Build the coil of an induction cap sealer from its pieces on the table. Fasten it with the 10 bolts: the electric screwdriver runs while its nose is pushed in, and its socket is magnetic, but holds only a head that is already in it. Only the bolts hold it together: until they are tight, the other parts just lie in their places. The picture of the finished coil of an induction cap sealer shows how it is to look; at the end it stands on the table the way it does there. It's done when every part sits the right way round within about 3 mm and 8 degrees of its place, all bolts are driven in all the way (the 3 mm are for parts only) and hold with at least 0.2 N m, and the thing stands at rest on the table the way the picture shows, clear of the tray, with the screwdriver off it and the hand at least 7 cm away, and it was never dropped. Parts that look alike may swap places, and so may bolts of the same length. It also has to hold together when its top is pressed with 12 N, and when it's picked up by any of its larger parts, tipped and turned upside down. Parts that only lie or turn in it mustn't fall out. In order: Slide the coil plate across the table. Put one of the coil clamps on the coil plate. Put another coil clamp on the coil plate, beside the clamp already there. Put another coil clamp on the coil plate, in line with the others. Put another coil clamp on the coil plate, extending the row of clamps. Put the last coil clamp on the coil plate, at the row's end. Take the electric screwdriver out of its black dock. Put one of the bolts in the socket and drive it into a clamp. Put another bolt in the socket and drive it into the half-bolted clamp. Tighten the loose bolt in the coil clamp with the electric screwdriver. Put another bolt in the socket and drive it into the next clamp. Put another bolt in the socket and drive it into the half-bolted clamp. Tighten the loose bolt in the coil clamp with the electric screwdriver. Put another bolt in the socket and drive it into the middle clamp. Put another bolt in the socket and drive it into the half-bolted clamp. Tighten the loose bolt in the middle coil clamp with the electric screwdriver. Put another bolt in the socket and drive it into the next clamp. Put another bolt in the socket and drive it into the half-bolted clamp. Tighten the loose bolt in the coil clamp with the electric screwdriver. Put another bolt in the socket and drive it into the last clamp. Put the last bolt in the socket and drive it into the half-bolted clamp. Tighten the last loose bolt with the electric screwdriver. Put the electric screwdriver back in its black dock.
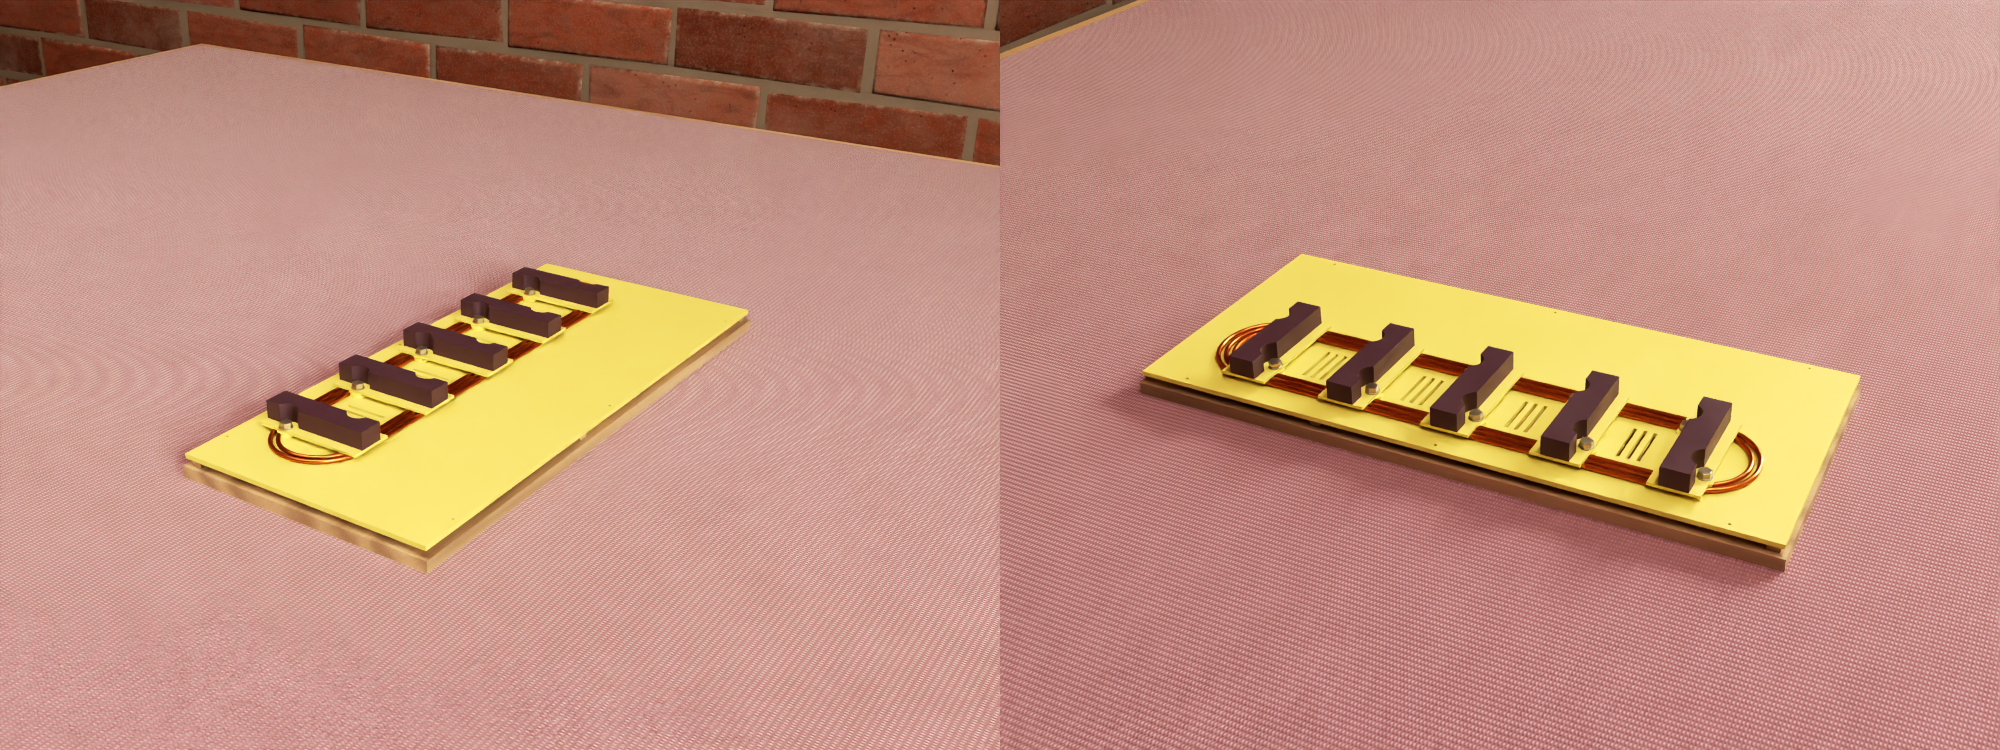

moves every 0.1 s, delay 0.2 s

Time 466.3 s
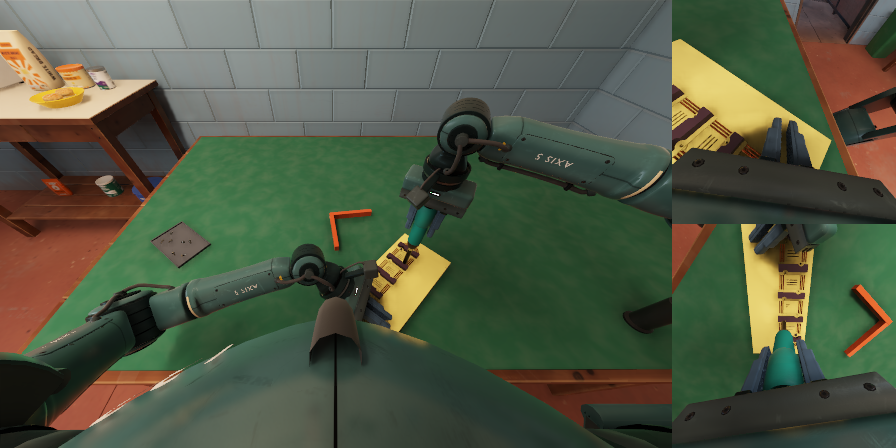C548 R542591326499600501413499550035e610543292 L526623289573563474467500406009e415595279 E500548

hold
hold
hold
hold
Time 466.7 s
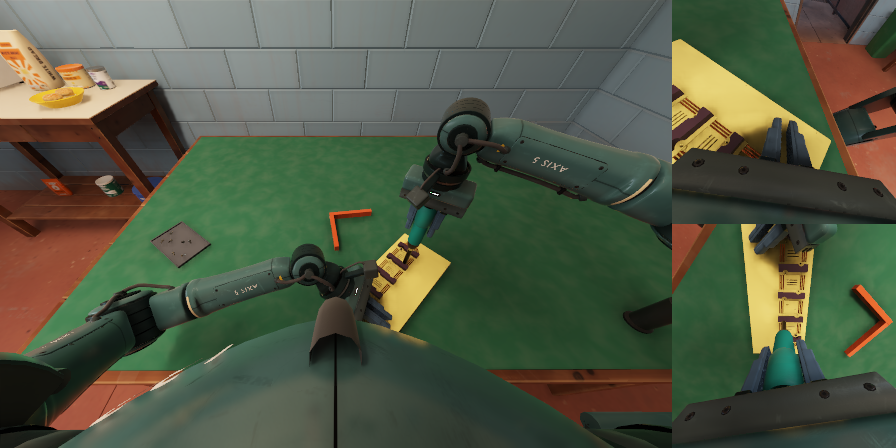C548 R542591326499600501413499550035e609547292 L526623289573563474467500405009e415595279 E500548

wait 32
R500501500
R500500500
R500499500
R499499499
hold
hold
hold
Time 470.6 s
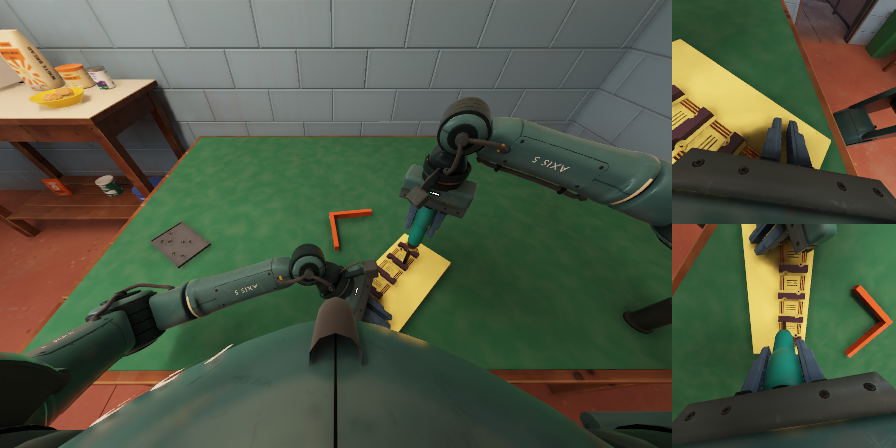C548 R542591326499600501413499550035e609547292 L526623289573563474467500406009e415595279 E500548

hold
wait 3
Re499505500
hold
hold
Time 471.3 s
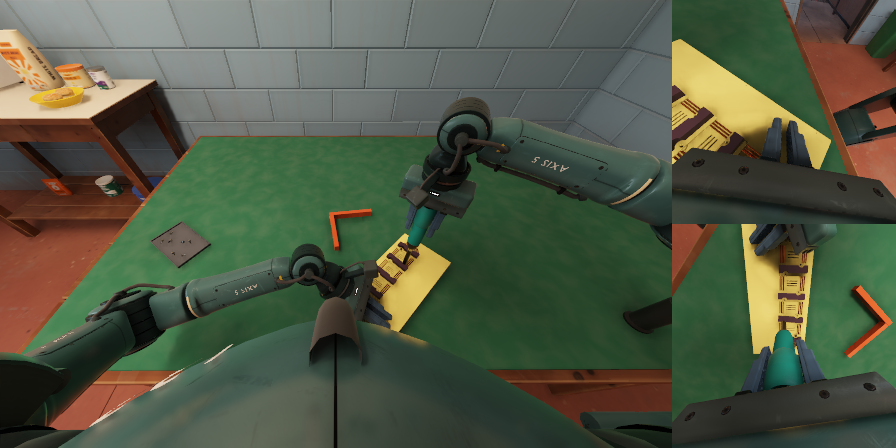C548 R542590326499600501413499550035e609547292 L526623289573563474467500406009e415595279 E500548

hold
hold
hold
hold
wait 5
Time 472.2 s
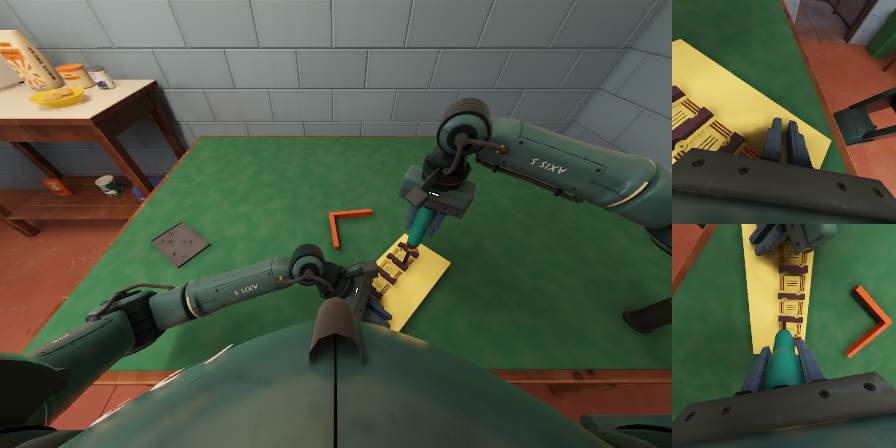C548 R542591326499600501413499550035e609548292 L526624289573563474467500406009e415595279 E500548

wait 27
R500499501
hold
R500500501
R500501501
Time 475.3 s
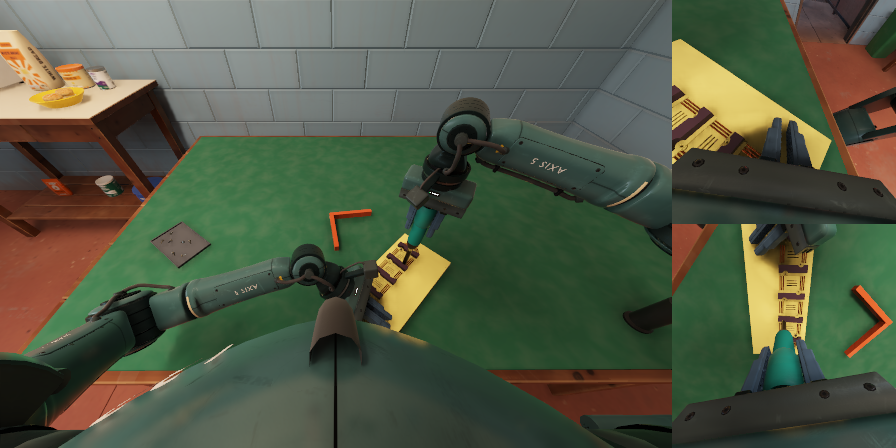C548 R542591326499600500413499550035e609548292 L526624289573563474467500405009e415595279 E500548

R500502500
R500503500
hold
R500502500
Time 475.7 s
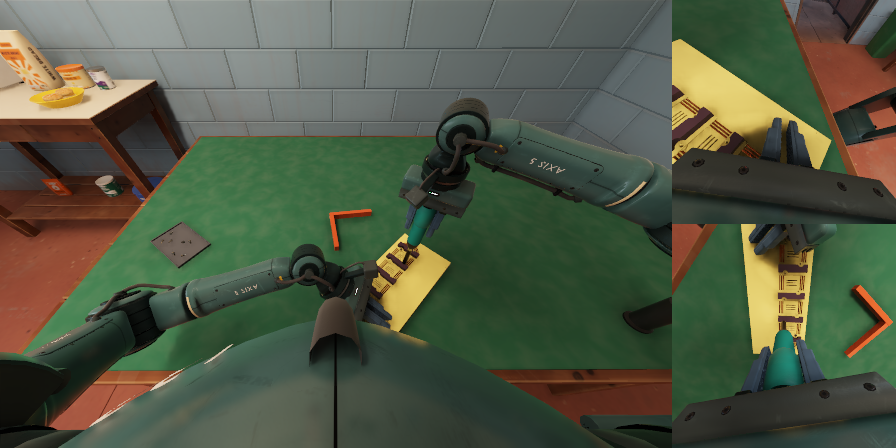C548 R542591326499600500413499550035e609548292 L526624289573563474467500405009e415595279 E500548

R500501500
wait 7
Re499509500
Le499499501
L499502500
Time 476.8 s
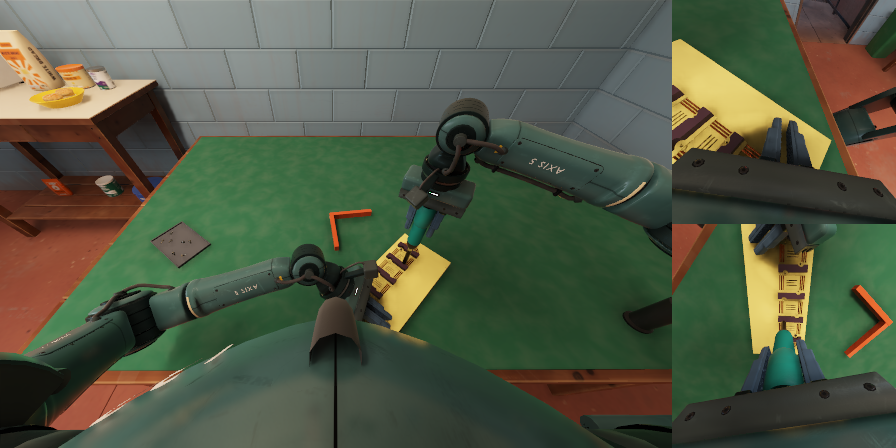C548 R542591326499600501413499550035e609548292 L526624289573563474467500406009e415595279 E500548

hold
R500502500
hold
hold
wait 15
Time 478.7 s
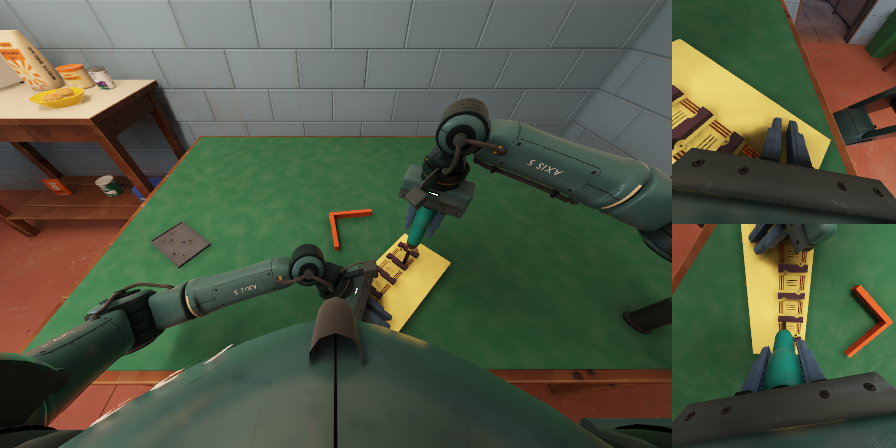C548 R542591326499600500413499550035e608550292 L526623289573563474467500406009e415595280 E500548

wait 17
R500504500
R500505500
R500505500
R500506500
hold
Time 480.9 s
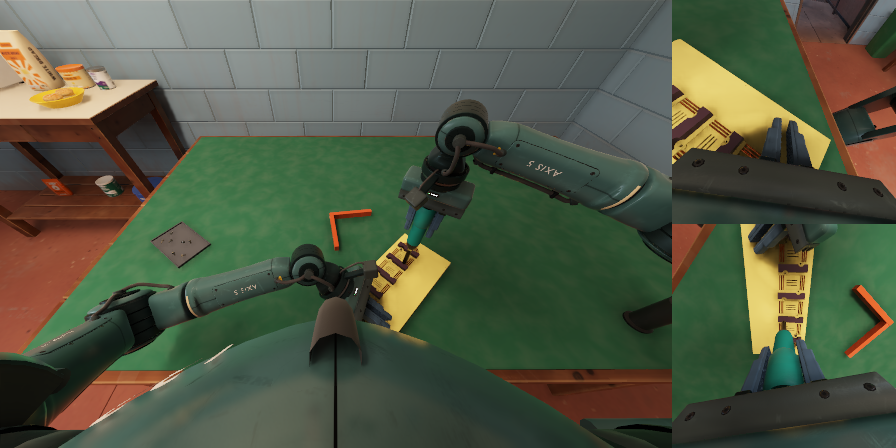C548 R542591326500600501413499550035e608550292 L526624289573563474467500406009e415595280 E500548

hold
hold
hold
hold
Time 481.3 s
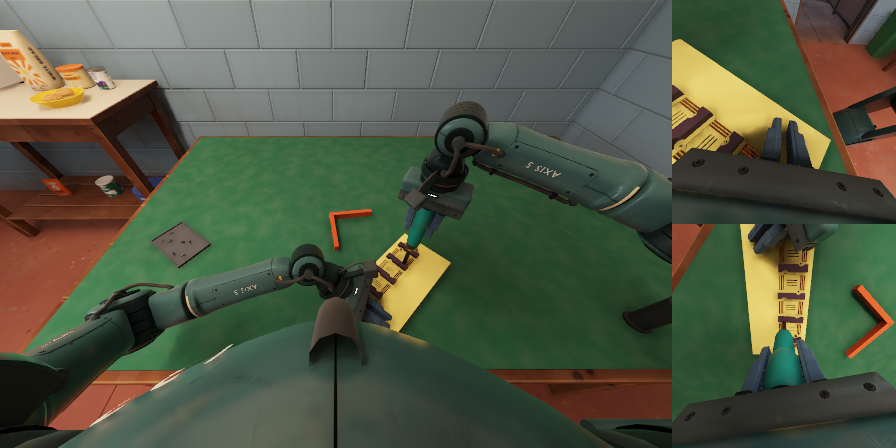C548 R542592326500600501413499550035e608550292 L526624289573563474467500406009e415595280 E500548

hold
hold
hold
R500502500
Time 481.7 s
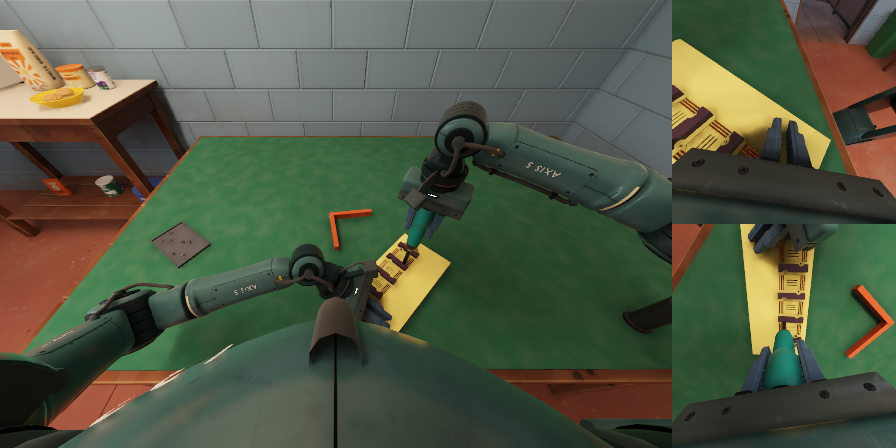C548 R542592326500600501413499550035e608550292 L526623289573563474467500406009e415595280 E500548

R500500500
R500500500
hold
hold
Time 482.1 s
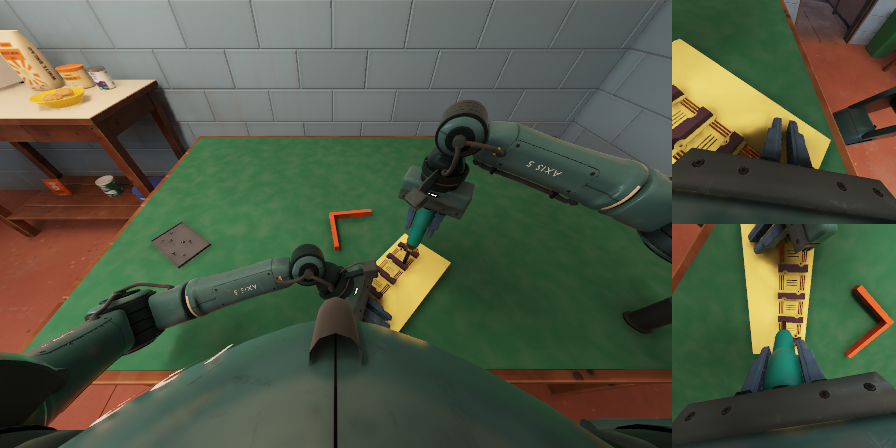C548 R542591326500600500413499550035e608550292 L526623289573563474467500406009e415595280 E500548

hold
Re498509499
hold
hold
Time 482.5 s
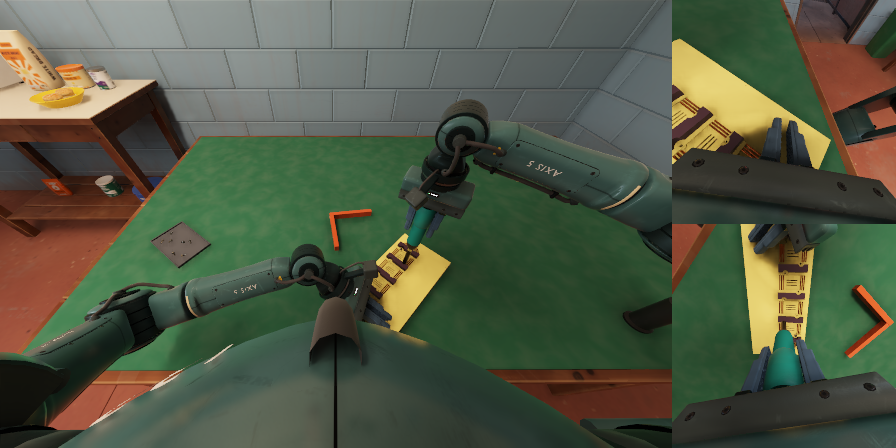C548 R542591326500600501413499550035e608550292 L526623289573563474467500406009e415595280 E500548

hold
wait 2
L500501500
R500497500
R500489500e502488502
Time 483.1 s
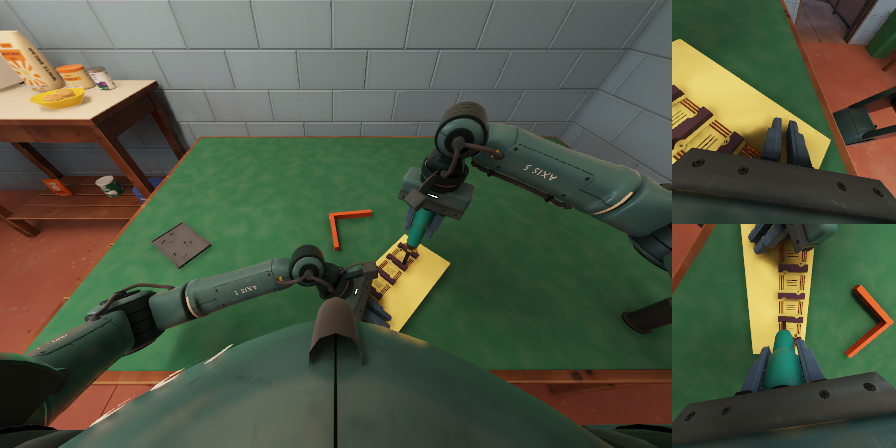C548 R542592326500600500413499550035e608553292 L526624289573563474467500406009e415595279 E500548

R500479500
R500471500e501475503
R500473500e500474502
R501480500
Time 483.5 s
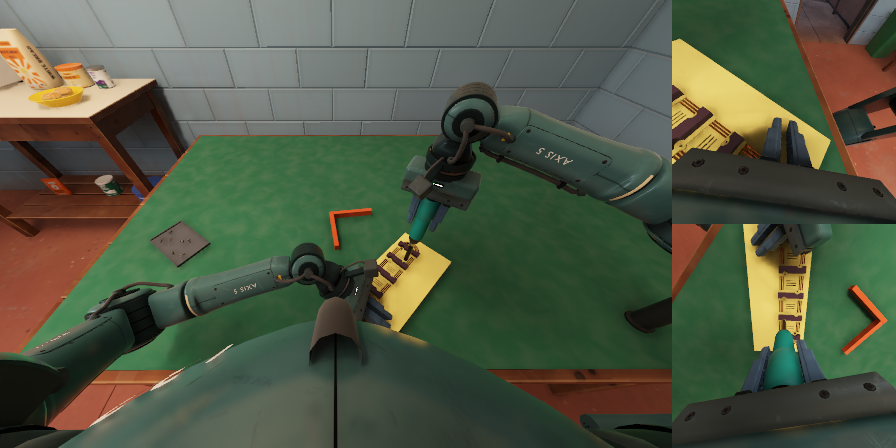C548 R542585326499600500413499549035e608547292 L526623289573563474467499406009e415594280 E500548

R501488500 L498498501
L493491502
R499498500 L488482505500500500503
L482478507499499501503
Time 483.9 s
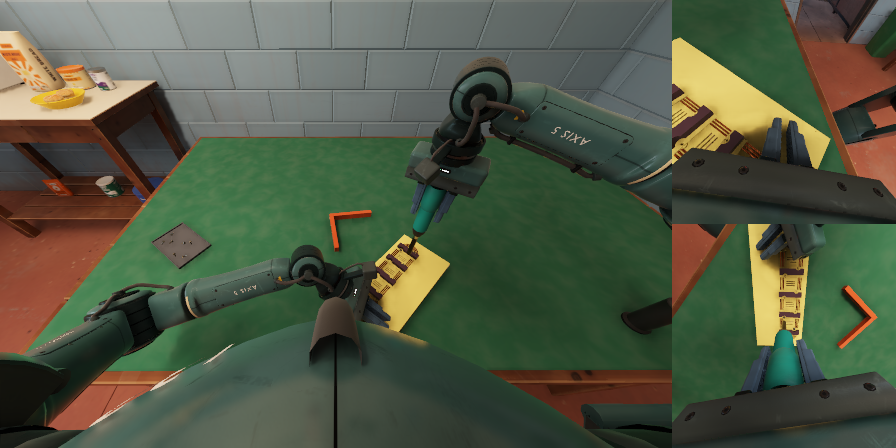C548 R548577326499600501414499551035e613540292 L530622289572564473466499406009e420593280 E500548

L475480510495495504496
L466489514490489509500
L459496517487485513500
L455501518485482515500
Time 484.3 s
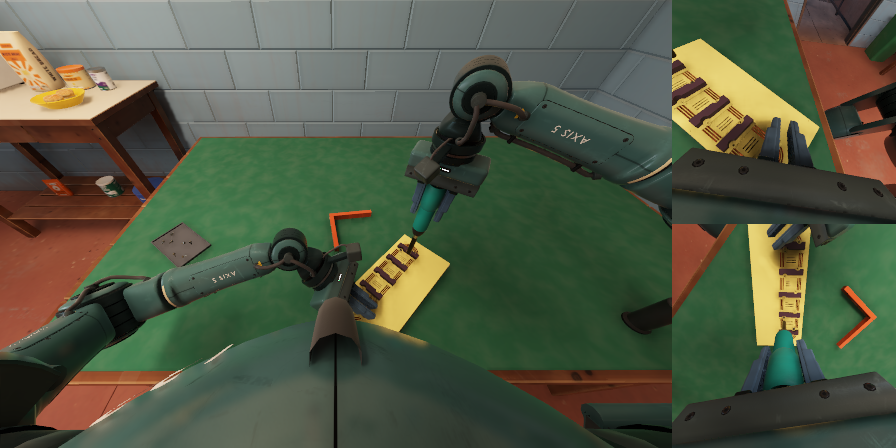C548 R548577326499600501414499551035e613540292 L521614293571565474472493404007e413588282 E500548

L453502520484479516500
L453503520485478516500
L454503520486478516500
L454503521486478515500
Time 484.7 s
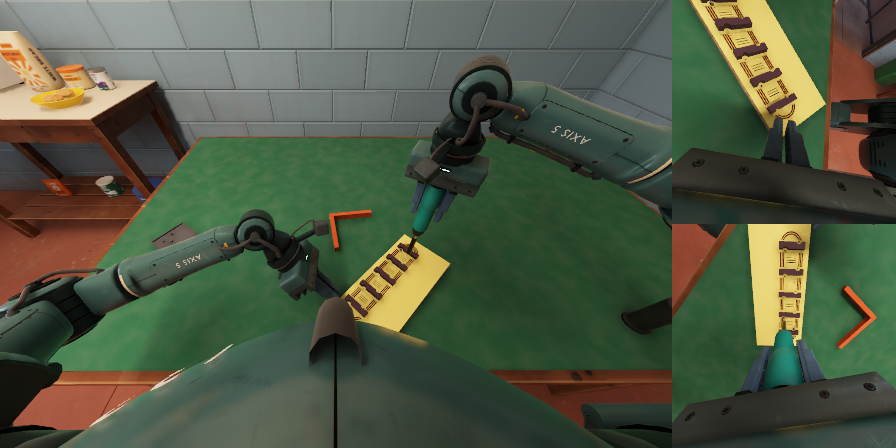C548 R548577326499600501414499551035e613540292 L502614301562575478504469405006e402581280 E500548

L454503521487477514500
L453504520488476515500
L454503519489476515500
L454503520490475514500
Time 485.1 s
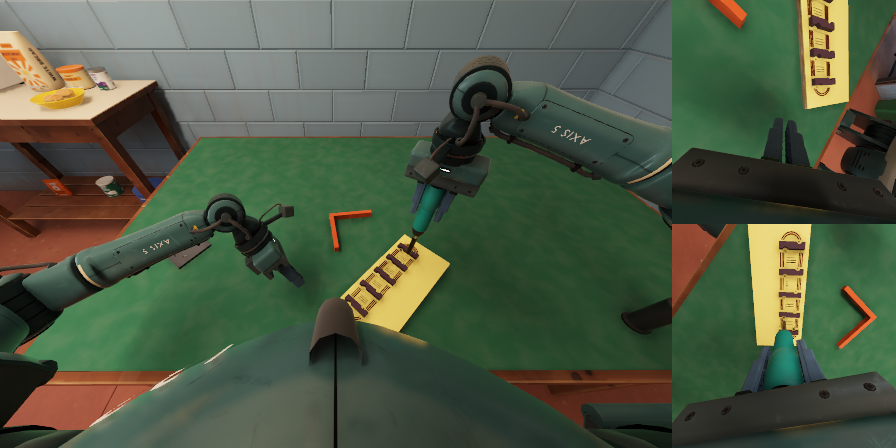C548 R548577326499600501414499551035e613540292 L482615310551584481543456421006e393574277 E500548

L454502520491475514500
L453502520492474514500
L453502520493473513500
L453502520494473513500
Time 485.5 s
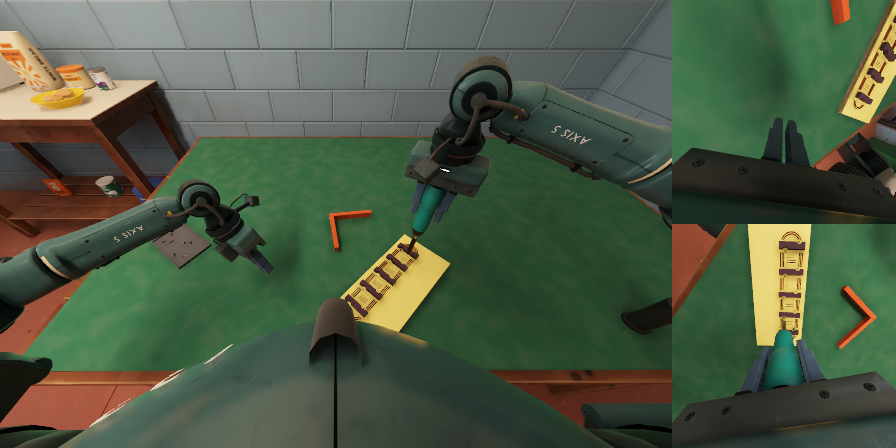C548 R548577326499600501414499551035e613540292 L461616319539591485577459451006e387567274 E500548

L452502520495473513500
L453502519496473512500
L453502520496472512500
L454502520497472511500
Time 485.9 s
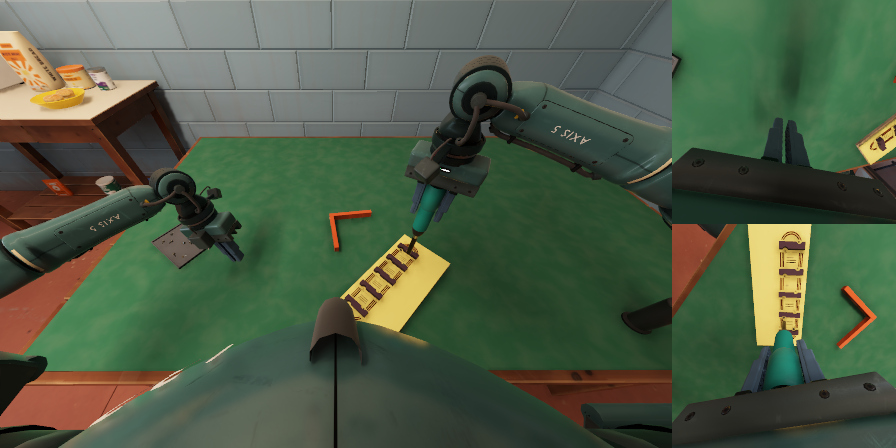C548 R548577326499600501414499551035e613540292 L441617328526596491596473491006e384563271 E500548

L454502519499472511500
L453501519500472511500
L454501519501473510500
L459502518501475509500
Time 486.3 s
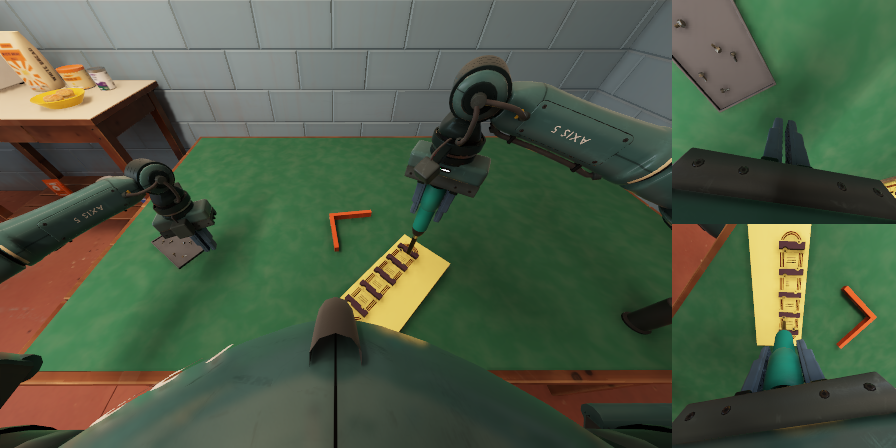C548 R548577326499600501414499551035e613540292 L420618336513599496594489533006e382560270 E500548

L467505515501480507500
L479510510501487505500
L489513505501493503500
L495513502
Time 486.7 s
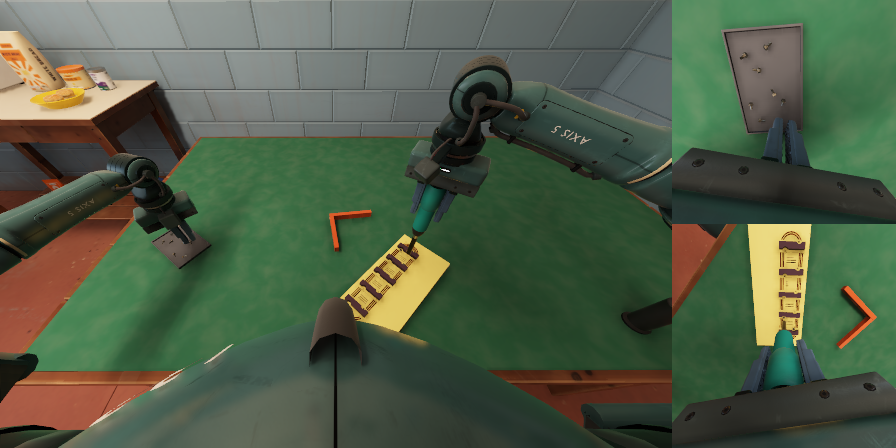C548 R548577326499600501414499551035e613540292 L404619343503600499578499563006e382559271 E500548

L499510500
hold
hold
hold
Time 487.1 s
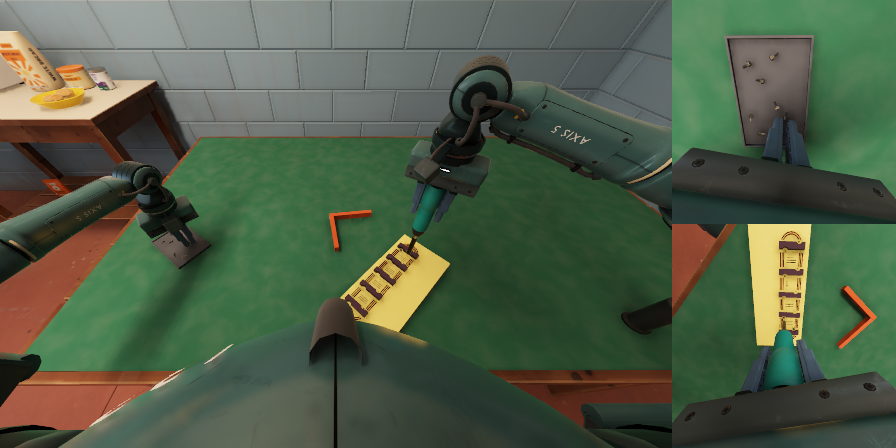C548 R548577326499600501414499551035e613540292 L402624344501600500575500566006e383560272 E500548

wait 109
L500501500
L500502500
L500503499500501500500
L500504499500502500500
L500505500
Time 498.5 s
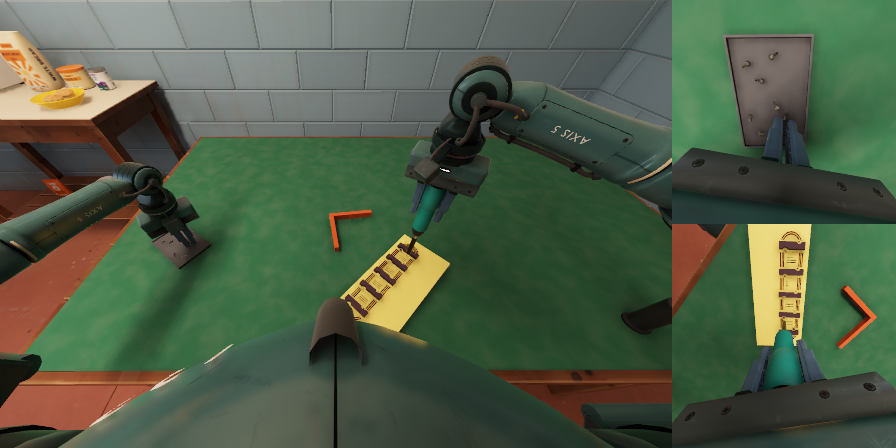C548 R548577326499600501414499551035e613540292 L402625344501600500575500566006e383561272 E500548

L500505500
L500504500
hold
L500502500501500500497
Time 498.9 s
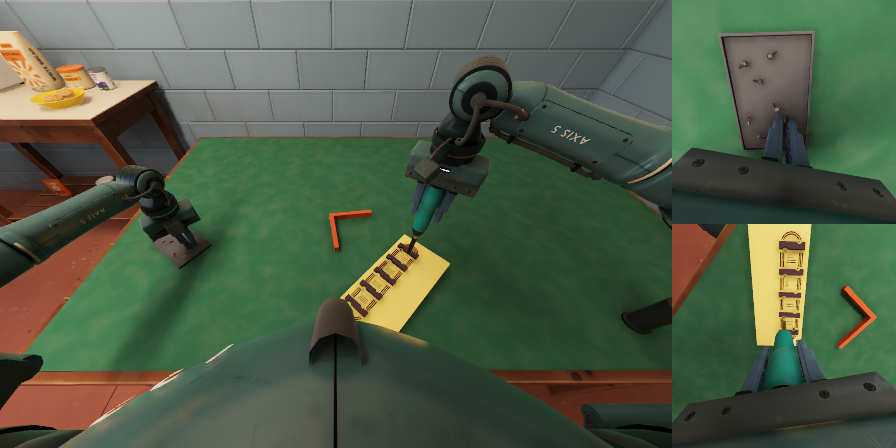C548 R548577326499600501414499551035e613540292 L402627344501600500577500564006e384561272 E500548

hold
hold
hold
hold
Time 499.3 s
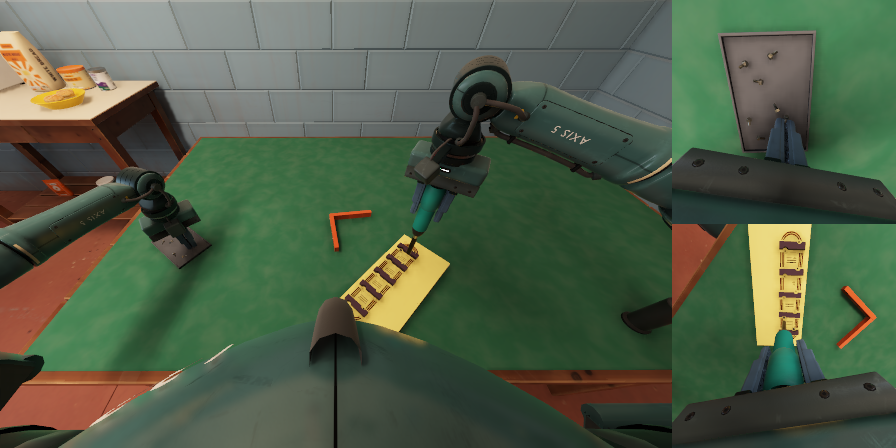C548 R548577326499600501414499551035e613540292 L402627344500600501577499564002e383561272 E500548

hold
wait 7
R494498499e497495503 L500495501
R486496498e492488507 L501487500
R476492496 L506481499500504497500e498497498
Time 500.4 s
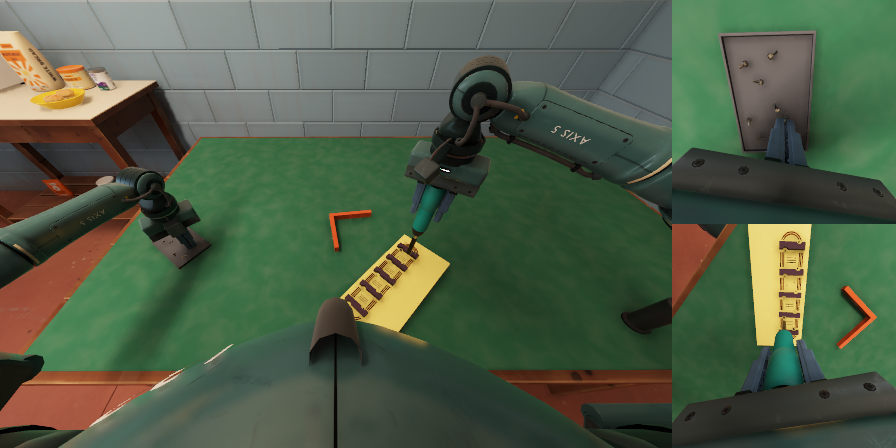C548 R548577326499600501414499551035e613540292 L402627344500600501577499564002e383561272 E500548

R468490494e478490517 L513481496500510494500
R462490493e473481519 L524488492501518489500e495502494
R458488493 L535491490504526484500
R458490491e466486518 L542497486505530481500
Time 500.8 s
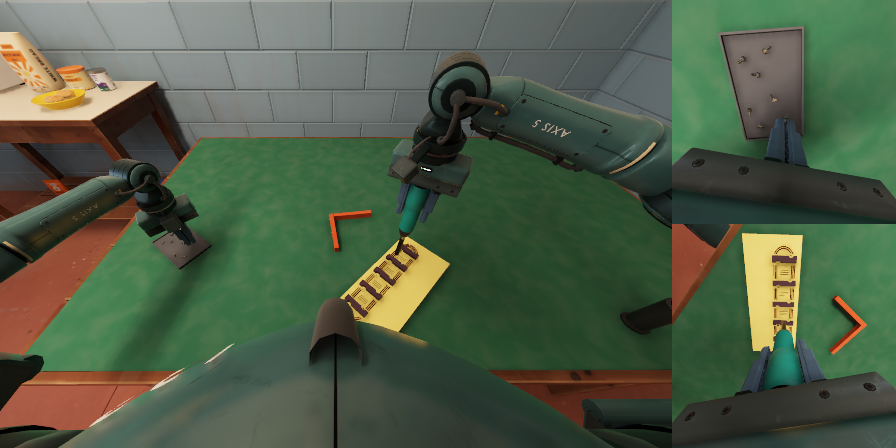C548 R538576324499600500414499551035e607537297 L405621343505600500581496559002e383560271 E500548

R458487492500500500500 L544494487507530480500
R460489492 L543496487510529481500
R461490493 L543495488512529481500
R468491494 L542494489514528480500
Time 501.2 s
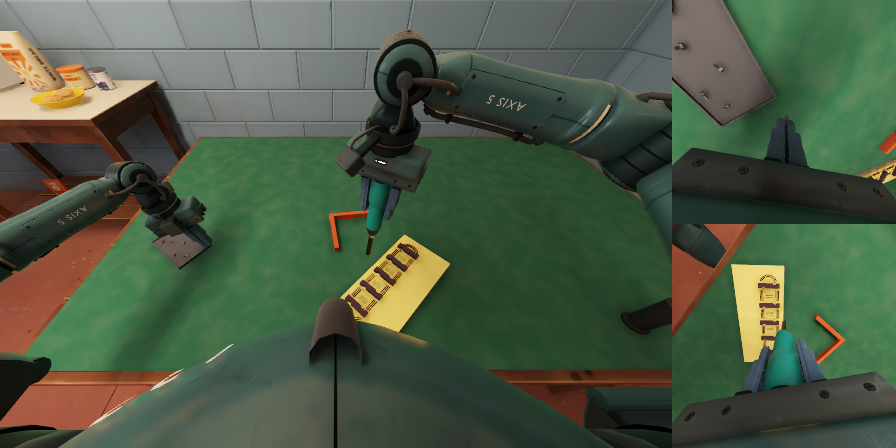C548 R520570321500600500414500551035e593529305 L422617338530595500593470521002e381561267 E500548

R475492495 L542494489516527480500
R482494497 L542494488518525481500
R487496498500499500500 L543494487519524481500
R493498499 L543493487521523481500
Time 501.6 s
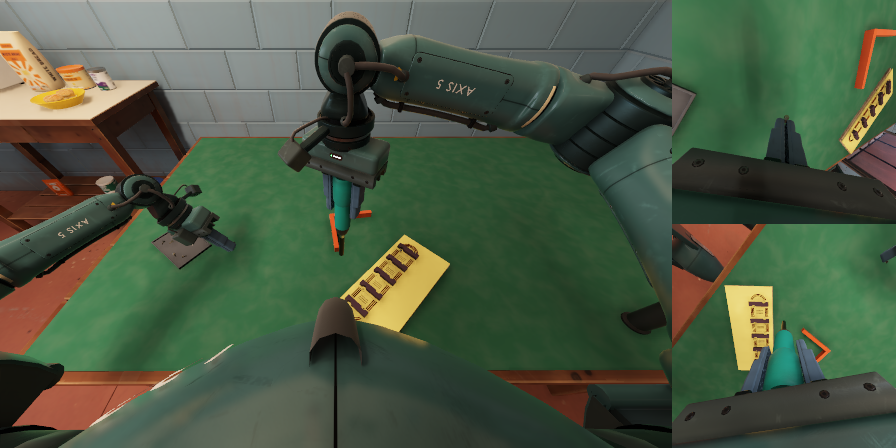C548 R506567318500600500414500551035e579526309 L440615333557582500580445474002e381564263 E500548

L542494487523521480500
L541493487525519480500
L541493487526518481500
L540492488527515481500
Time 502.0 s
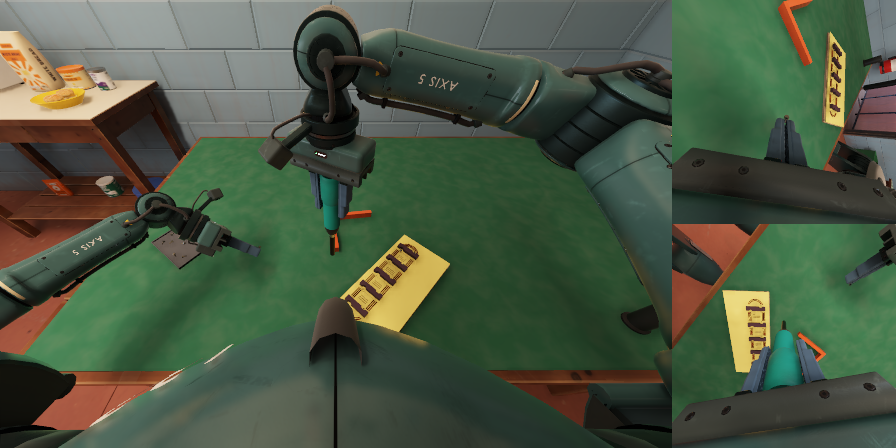C548 R502566318500600500413500550035e576526310 L459612327578563500547442433002e382571260 E500548

L540493488528513481500
L540494487528511482500
L540494488527509483500
L537496491521506486500
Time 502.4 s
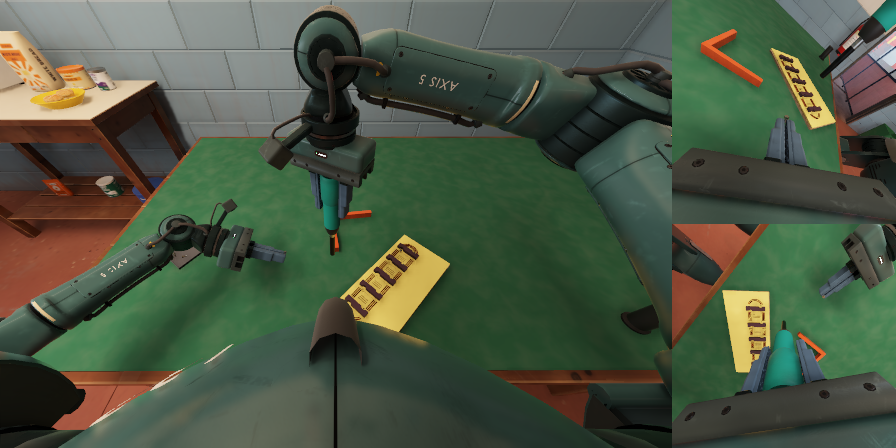C548 R502566318500600500413500550035e576526310 L476609322592538500514466407002e388582257 E500548

L535499495515503490500
L531501497509502495500
L529503498504501498500
L522502500
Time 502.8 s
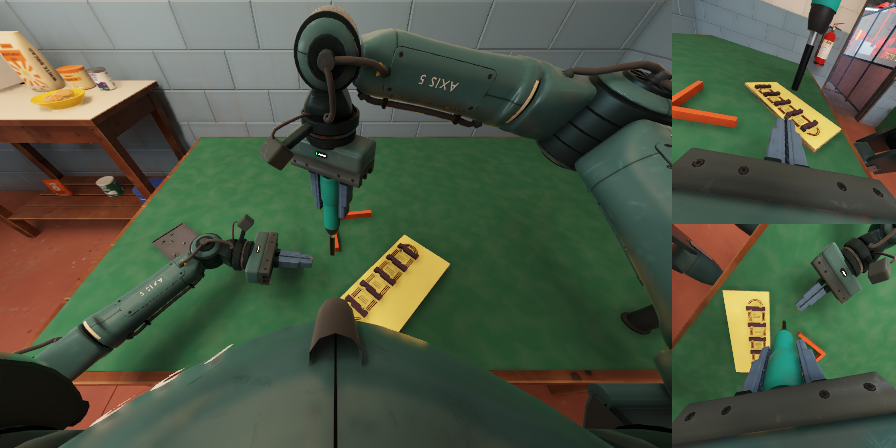C548 R502566318500600500413500550035e576526310 L493608318598518500501496400002e398594255 E500548

L515502499
L508502500500500500500
hold
hold
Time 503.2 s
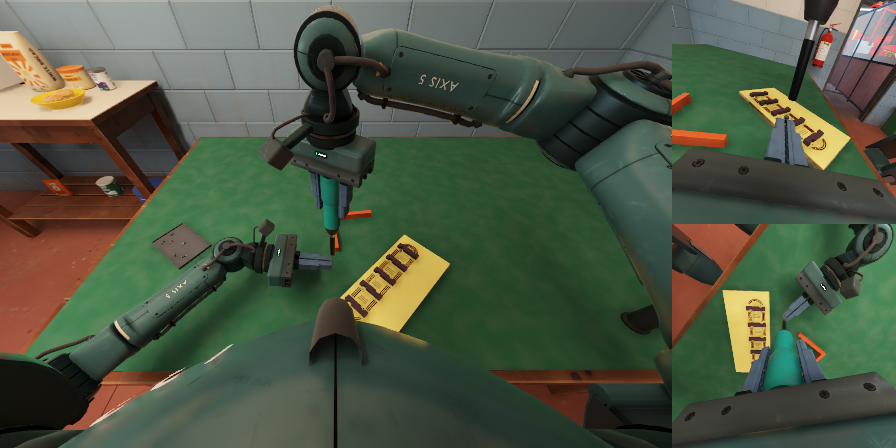C548 R502566318500600500413500550035e576526310 L502609317599516500500500400002e404597257 E500548

hold
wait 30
R500502500
R500505500
R501508500
